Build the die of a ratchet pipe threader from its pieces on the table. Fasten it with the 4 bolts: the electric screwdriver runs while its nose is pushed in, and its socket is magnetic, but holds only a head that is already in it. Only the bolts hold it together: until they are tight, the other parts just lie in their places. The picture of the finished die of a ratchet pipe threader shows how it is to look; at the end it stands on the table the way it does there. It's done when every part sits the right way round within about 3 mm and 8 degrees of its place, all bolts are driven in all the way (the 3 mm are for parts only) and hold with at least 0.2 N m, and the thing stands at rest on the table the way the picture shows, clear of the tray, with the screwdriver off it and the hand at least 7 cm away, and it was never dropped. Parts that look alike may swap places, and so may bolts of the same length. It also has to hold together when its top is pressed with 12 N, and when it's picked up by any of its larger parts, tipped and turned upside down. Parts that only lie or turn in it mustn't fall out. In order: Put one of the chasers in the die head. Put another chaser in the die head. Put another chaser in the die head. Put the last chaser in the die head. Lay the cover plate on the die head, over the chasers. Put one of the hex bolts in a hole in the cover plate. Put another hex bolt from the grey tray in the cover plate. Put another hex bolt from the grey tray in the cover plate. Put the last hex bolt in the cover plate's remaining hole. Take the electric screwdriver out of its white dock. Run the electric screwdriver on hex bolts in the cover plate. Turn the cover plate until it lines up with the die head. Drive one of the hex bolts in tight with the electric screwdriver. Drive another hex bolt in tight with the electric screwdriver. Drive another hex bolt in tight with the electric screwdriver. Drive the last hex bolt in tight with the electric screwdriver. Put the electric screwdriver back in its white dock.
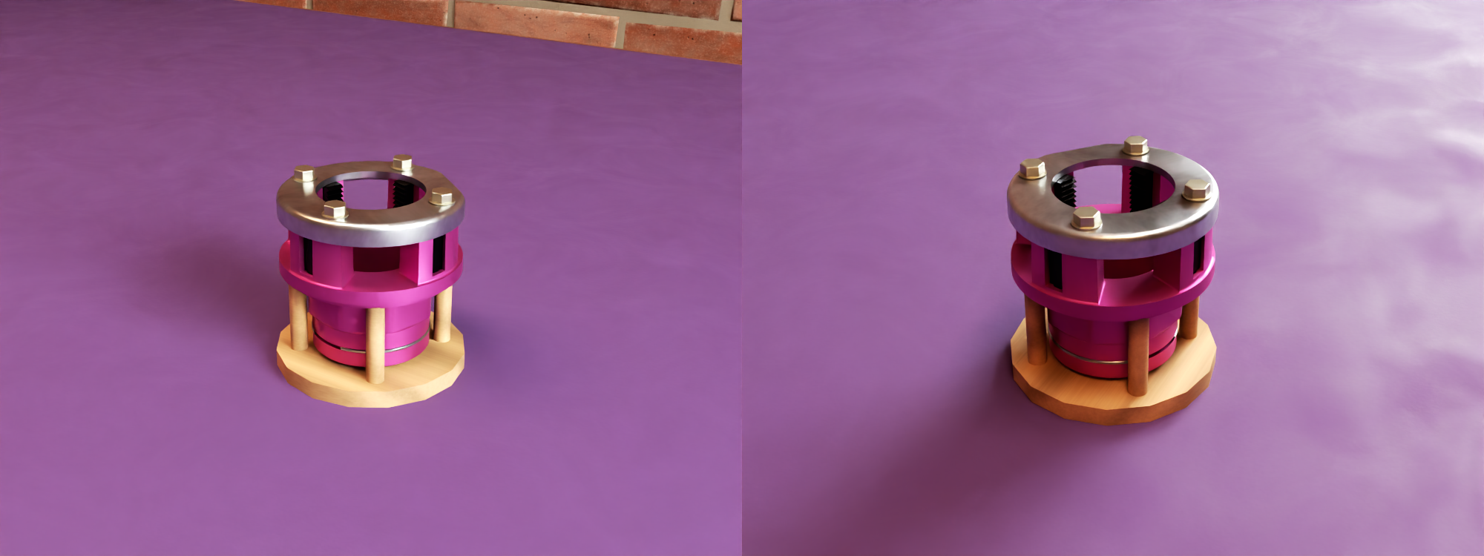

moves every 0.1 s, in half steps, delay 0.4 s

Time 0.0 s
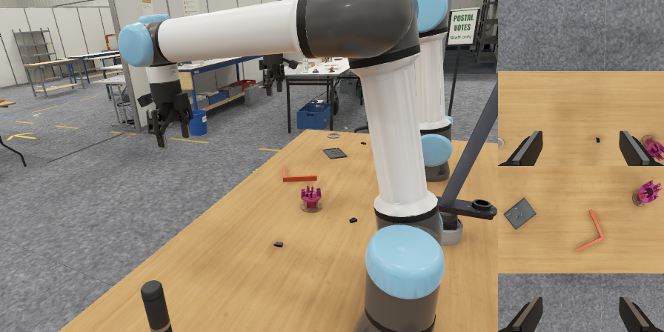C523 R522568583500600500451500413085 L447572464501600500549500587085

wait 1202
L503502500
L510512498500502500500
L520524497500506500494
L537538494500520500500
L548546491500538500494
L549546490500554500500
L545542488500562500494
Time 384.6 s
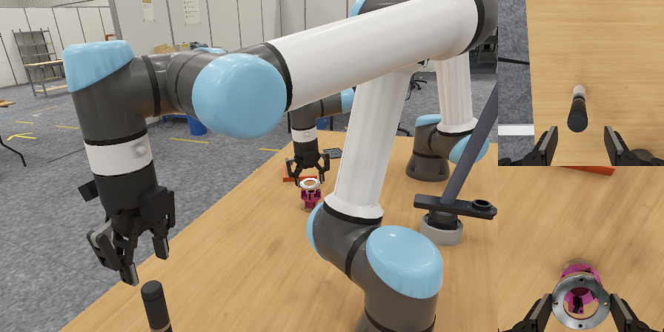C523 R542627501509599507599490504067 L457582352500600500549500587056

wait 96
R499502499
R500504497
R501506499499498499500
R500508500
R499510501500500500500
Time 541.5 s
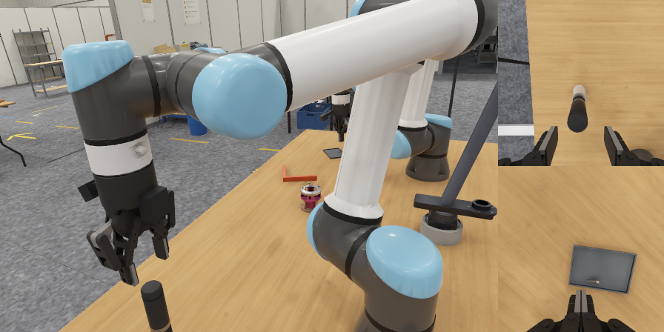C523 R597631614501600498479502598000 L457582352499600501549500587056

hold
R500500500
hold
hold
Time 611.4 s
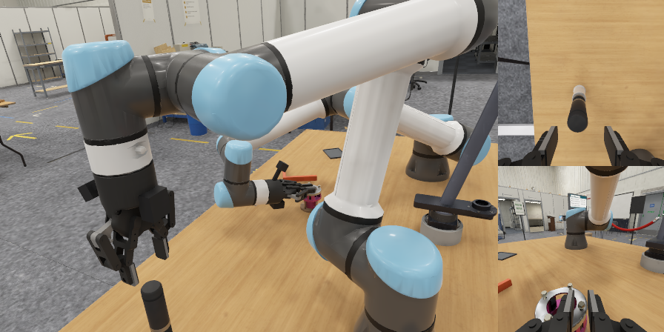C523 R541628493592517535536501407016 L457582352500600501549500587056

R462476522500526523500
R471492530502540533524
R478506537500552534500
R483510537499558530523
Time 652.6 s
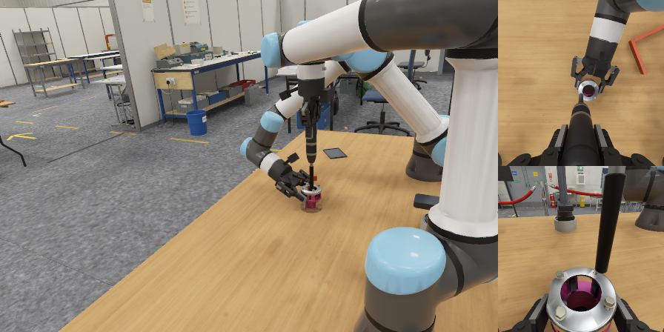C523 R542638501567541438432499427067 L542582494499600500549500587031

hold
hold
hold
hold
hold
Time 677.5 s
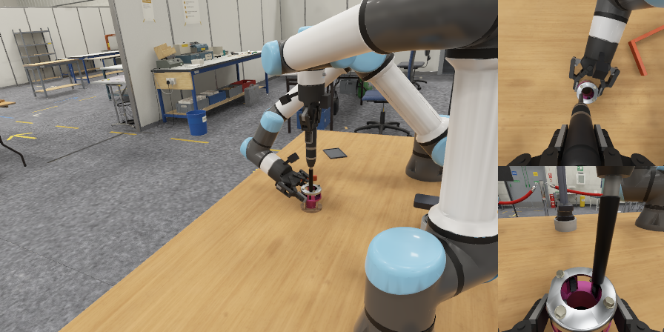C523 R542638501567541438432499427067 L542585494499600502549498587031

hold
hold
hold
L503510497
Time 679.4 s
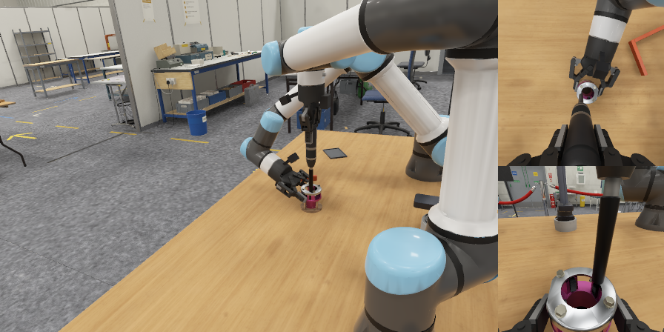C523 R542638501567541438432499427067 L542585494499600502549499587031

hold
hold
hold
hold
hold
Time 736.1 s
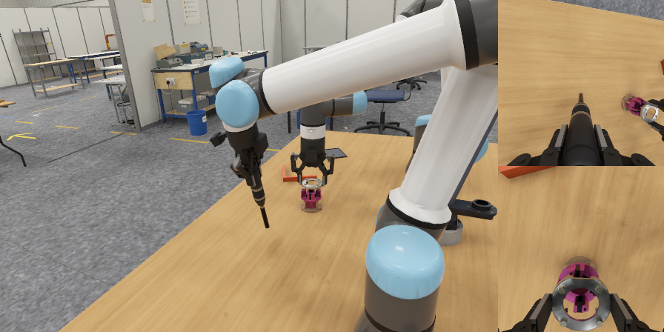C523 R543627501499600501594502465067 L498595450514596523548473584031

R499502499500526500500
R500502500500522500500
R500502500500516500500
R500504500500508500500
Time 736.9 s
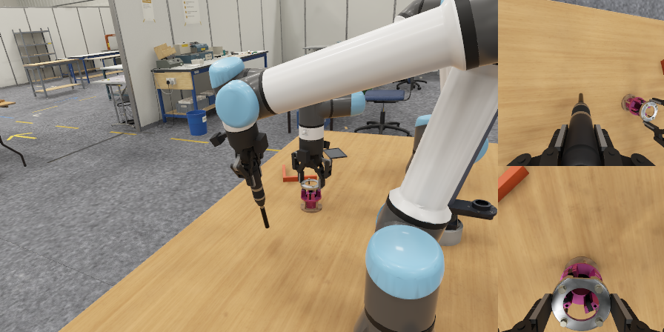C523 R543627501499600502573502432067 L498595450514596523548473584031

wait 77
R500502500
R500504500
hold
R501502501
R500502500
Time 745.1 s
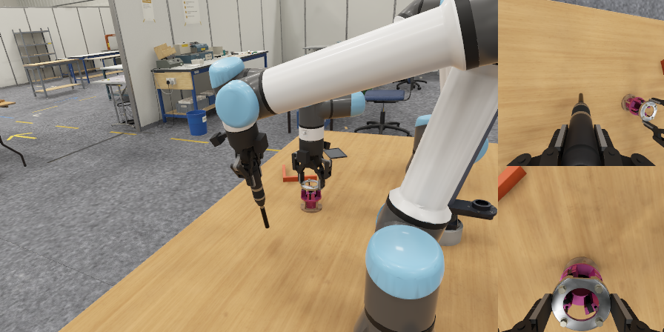C523 R543628501499600502573502431067 L498595450514596523548473584031

hold
R500502500500502500500
hold
R500502500
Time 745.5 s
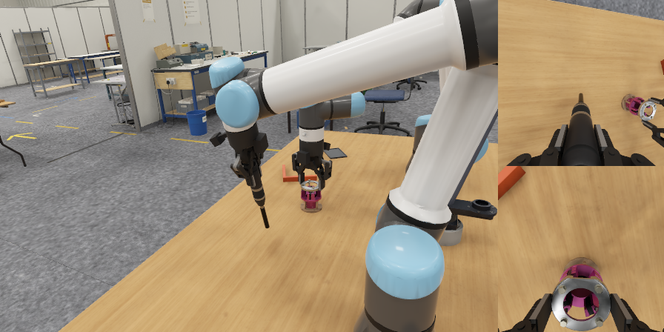C523 R543628501499600502573502431067 L498595450514596523548473584031

R500502500
R500504500
hold
hold
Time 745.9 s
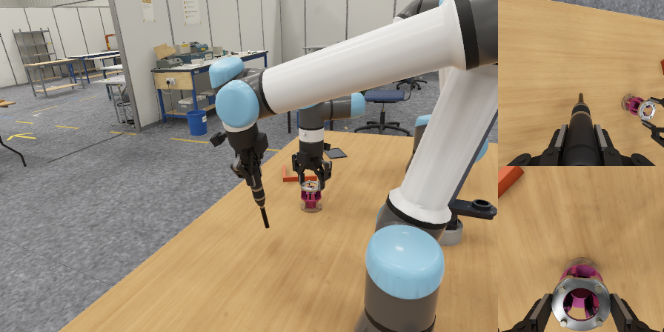C523 R543629501499600502572502431067 L498595450514596523548473584031

hold
hold
hold
hold
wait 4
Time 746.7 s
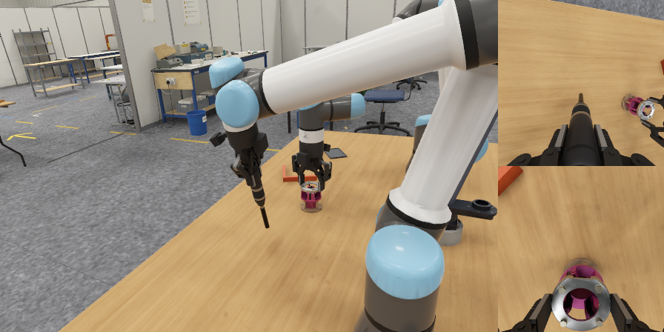C523 R543629501499600502572502431067 L498595450514596523548473584031

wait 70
R499502501
R499504501
R500506500
R500506500
R500504500
R500504500
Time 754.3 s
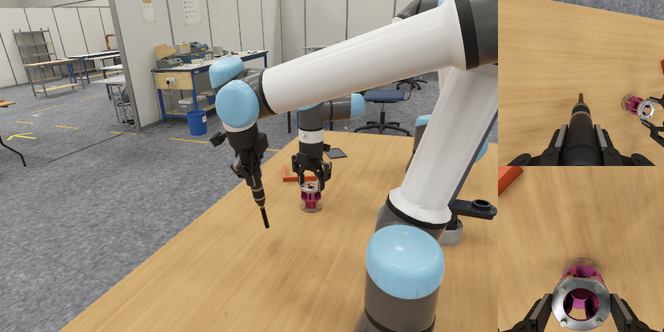C523 R542630501499600502572502431067 L498595450514596523548473584031

hold
hold
R500502500
R503502500
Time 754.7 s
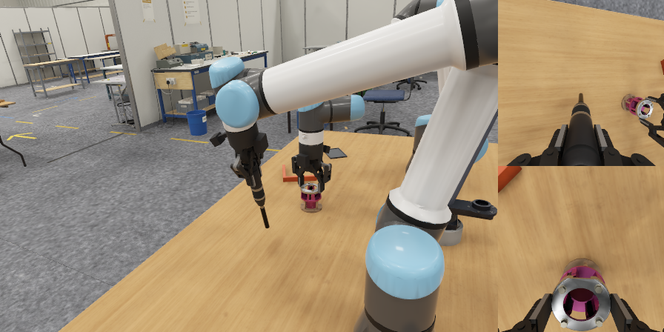C523 R542631501499600502572502431067 L498595450514596523548473584031

R503504500
R501506501
hold
R501504501
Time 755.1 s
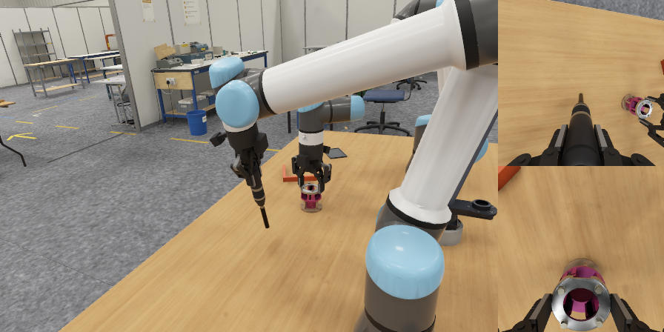C523 R543631501499600501572502431067 L498595450514596523548473584031

R500500500
R501500501
hold
hold
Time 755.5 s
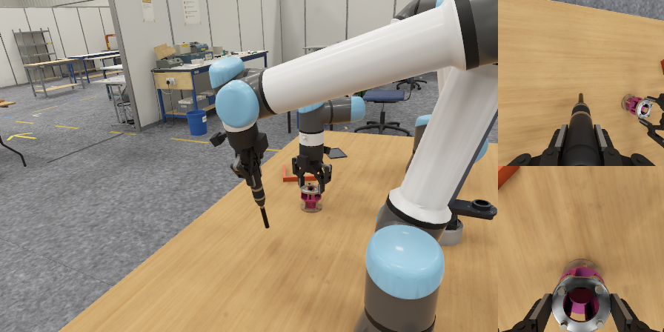C523 R543632501499600501572502431067 L498595450514596523548473584031

hold
hold
hold
hold
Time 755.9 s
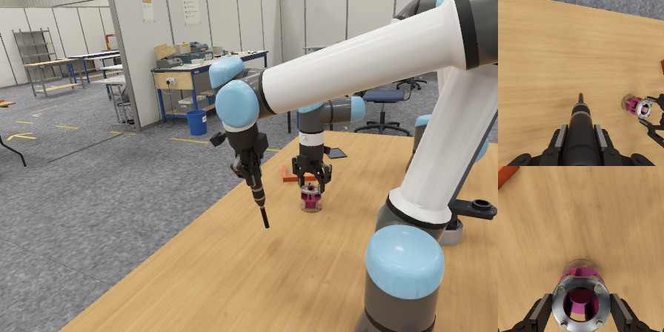C523 R543632501499600501572502431067 L498595450514596523548473584031

hold
hold
hold
hold
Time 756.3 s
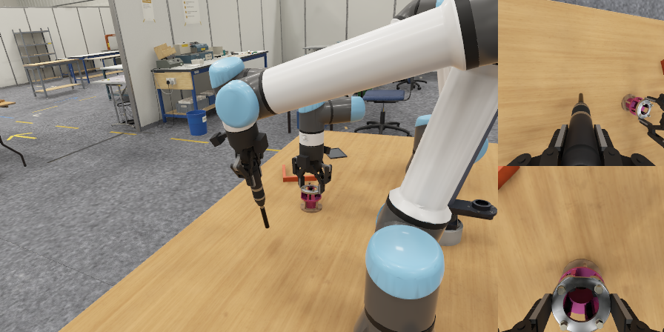C523 R543632501499600501572502431067 L498595450514596523548473584031

hold
hold
hold
hold
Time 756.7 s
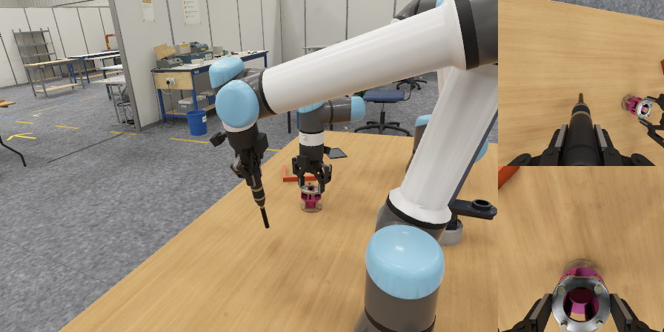C523 R543632501499600501572502431067 L498595450514596523548473584031

hold
hold
hold
hold
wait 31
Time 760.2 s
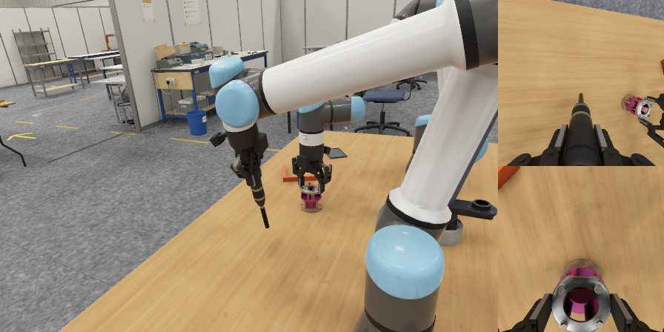C523 R543632501499600502572502431067 L498595450514596523548473584031

hold
hold
hold
hold
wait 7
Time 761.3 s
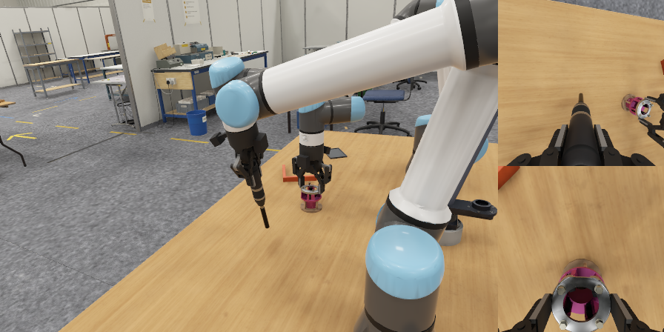C523 R543632501499600502572502431067 L498595450514596523548473584031

hold
hold
hold
hold
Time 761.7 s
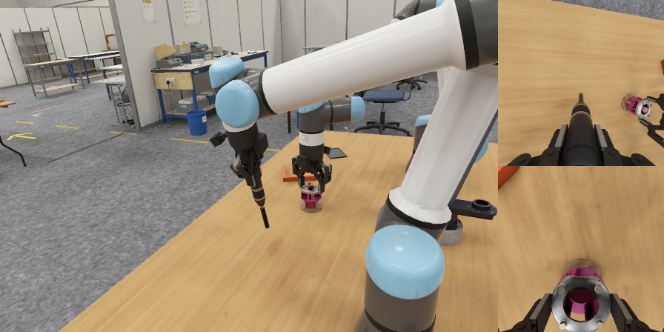C523 R543632501499600502572502431067 L498595450514596523548473584031

hold
hold
hold
hold
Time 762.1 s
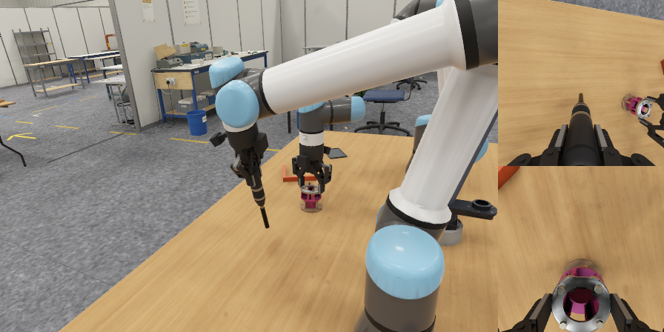C523 R543632501499600502572502431067 L498595450514596523548473584031

hold
hold
hold
hold
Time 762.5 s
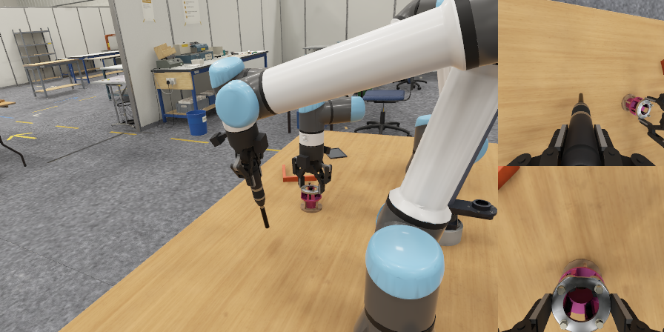C523 R543632501499600502572502431067 L498595450514596523548473584031

hold
hold
hold
hold
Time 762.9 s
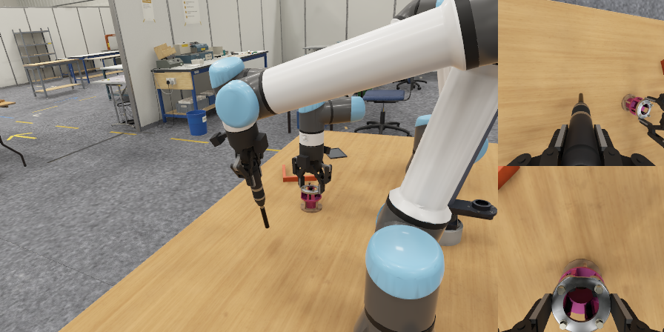C523 R543632501499600502572502431067 L498595450514596523548473584031

hold
hold
hold
hold
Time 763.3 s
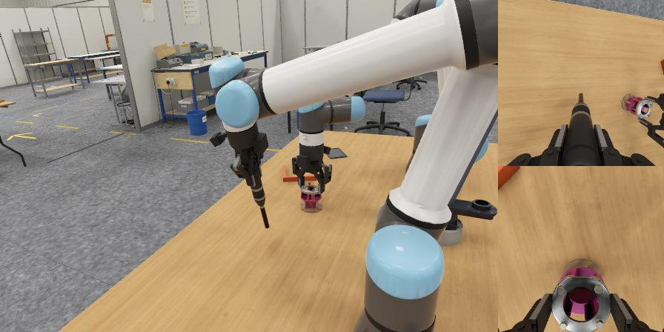C523 R543632501499600502572502431067 L498595450514596523548473584031

hold
hold
hold
hold
hold
hold
hold
hold
hold
hold
hold
hold
hold
hold
R500500500
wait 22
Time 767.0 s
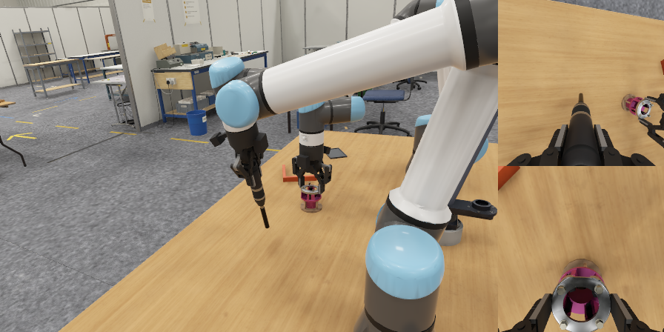C523 R543632501499600502572502431067 L498595450514596523548473584031

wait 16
R499500499
hold
R497500500
R499500499503502497500
R499500499504502496500
R497502500507500496500
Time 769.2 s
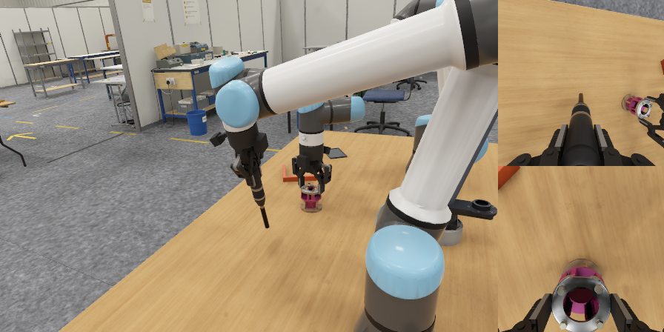C523 R543632501499600502572502431067 L498595450514596523548473584031

R497502500507500496500
R499502499506500494500
R499500499504500496500
hold
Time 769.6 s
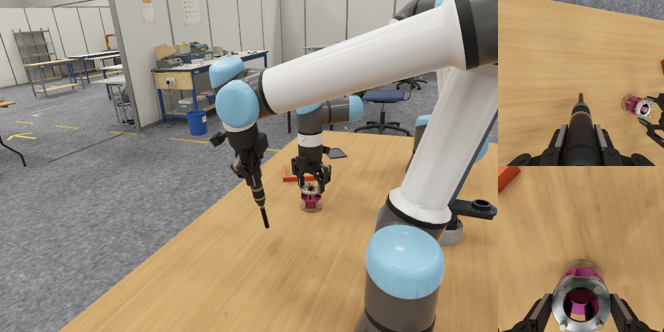C523 R542632501502600505571502430067 L498595450514596523548473584031

R500502500
R500502500500500500500
hold
hold
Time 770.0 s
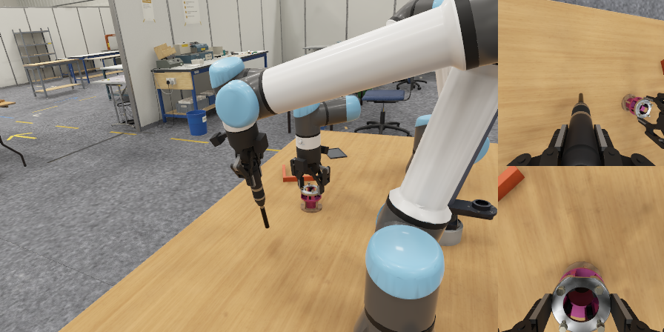C523 R542632501505600508572502430067 L498595450514596523548473584031

hold
hold
hold
hold
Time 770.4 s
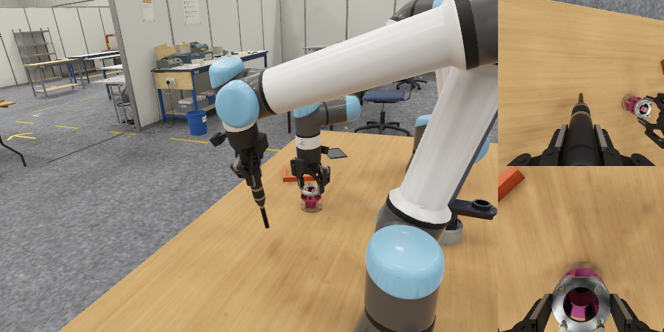C523 R542632501505600508571502430067 L498595450514596523548473584031

hold
hold
hold
hold
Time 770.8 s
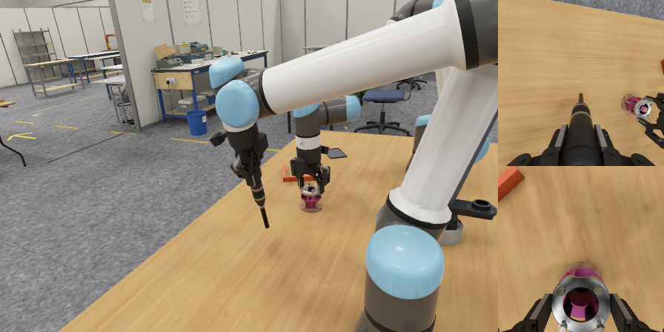C523 R542632501505600508571502430067 L498595450514596523548473584031

hold
hold
hold
hold
hold
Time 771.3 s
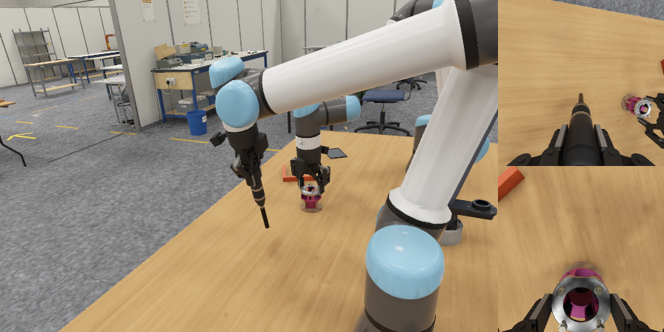C523 R542632501505600508571502430067 L498595450514596523548473584031

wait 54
R500502500500500500514
hold
hold
hold
R500492500
R501474501
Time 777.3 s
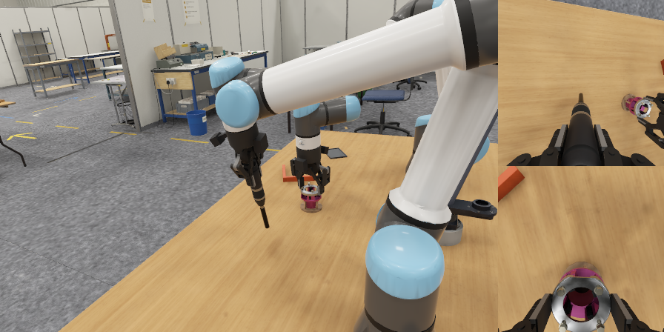C523 R542633501505600508571502430083 L498595450514596523548473584031

R499462504497506497500
R492456509493518493500
R485462513487530485500
R482476513481544476500
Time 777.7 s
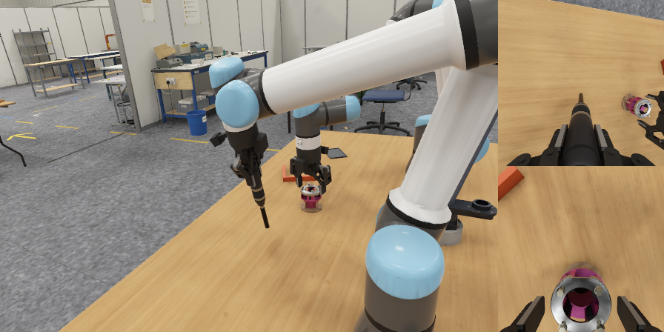C523 R543631501505600508571502430082 L498595450514596523548473584031

R482490516480554469500
R483498517481556465500
R485504516483554463500
R483506514485552461500
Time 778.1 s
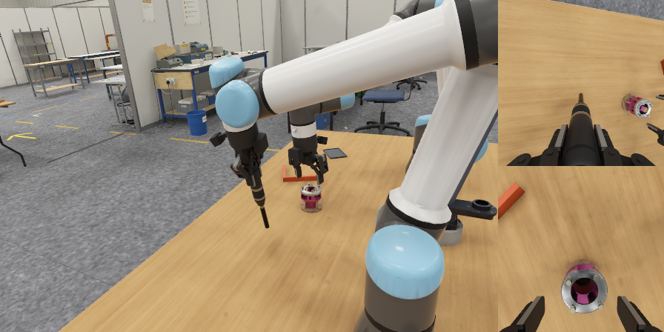C523 R540623503514599499558492419082 L498595450514596523548473584031

R482506516490550456504
R480508514491550452500
R482510513494548449500
R486512514495544448500
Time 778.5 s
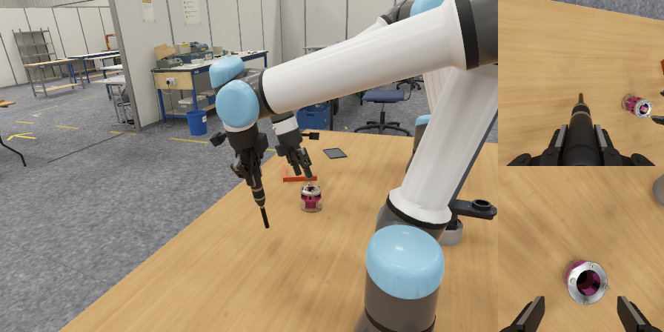C523 R537623506534591477516471406082 L498595450513596523548473584031

R487514513497540446500
R489516511499536443500
R494520506501532442500
R501528499502528443500
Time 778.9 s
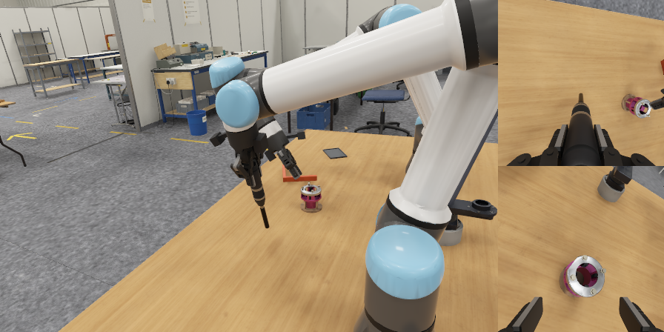C523 R533624509551575457470469410085 L498595450513596523548473584031

R510530493502520455500
R514522489500510477500
R513514490
hold
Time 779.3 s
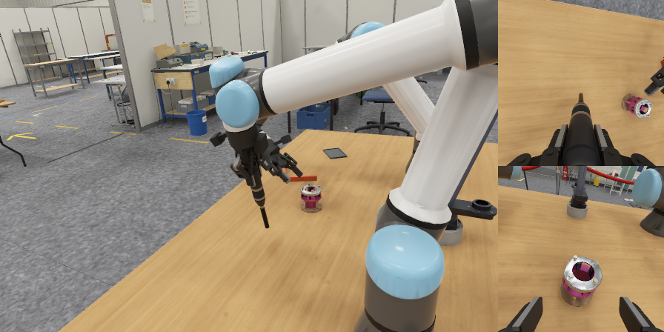C523 R531628511564551442438490422085 L498595450513596523548473584031

hold
R500500500
hold
hold
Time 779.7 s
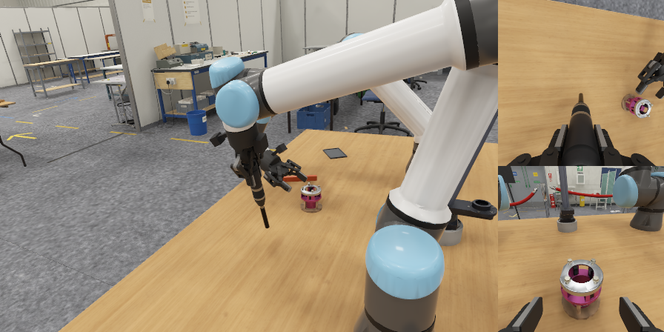C523 R534632509567541438432500427085 L498595450514596523548473584031

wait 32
R503500497
R510504490
R515510481
R521514479
R525516477
R524516479500500500500
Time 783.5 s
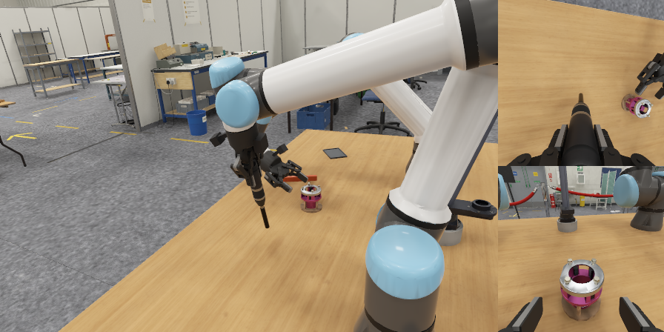C523 R534632508567541438432500427085 L498595450514596523548473584031

R521516479
R517512483
R511508489
R506504494
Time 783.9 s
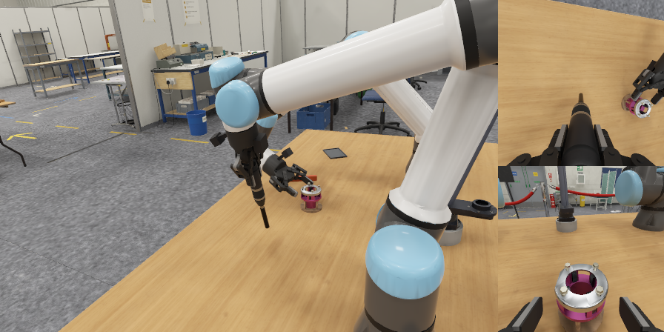C523 R539636504567541438432500427085 L498595450514596523548473584031

hold
hold
R500500500500500500460
R500500500500500500460
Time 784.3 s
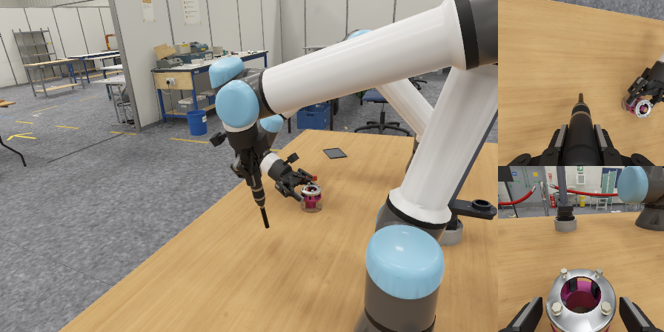C523 R543638500567541438432500427085 L498595450514596523548473584031

R500500500500500500460
R500500500500500500490
R500500500500500500490
R500500500500500500490
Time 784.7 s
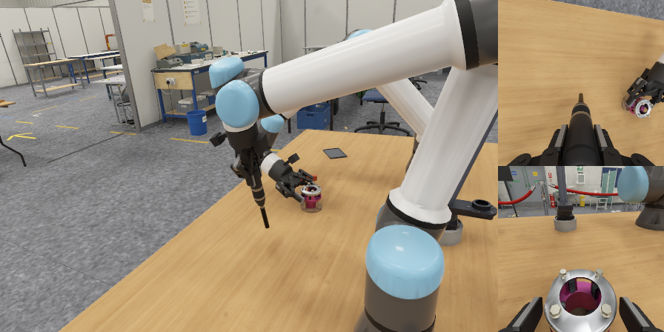C523 R543638500567541438432500427070 L498595450514596523548473584031

hold
hold
hold
hold
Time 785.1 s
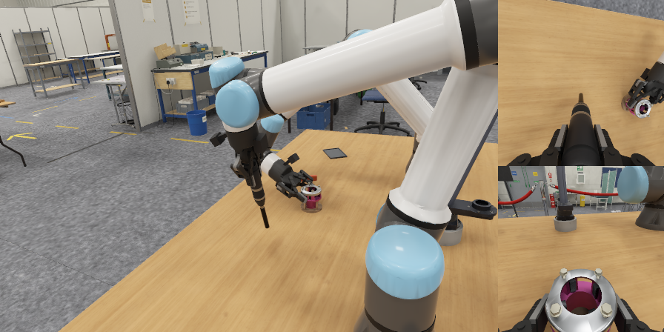C523 R543638500567541438432500427067 L498595450514596523548473584031

hold
hold
hold
hold
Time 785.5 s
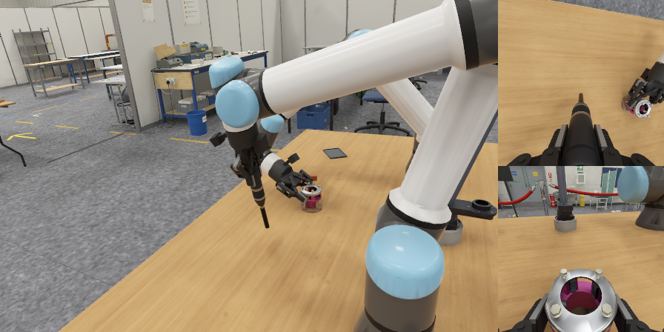C523 R543638500567541438432500427067 L498595450514596523548473584031

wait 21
L507496507
L517492517
L529484528499502501500
L540476536497504503500
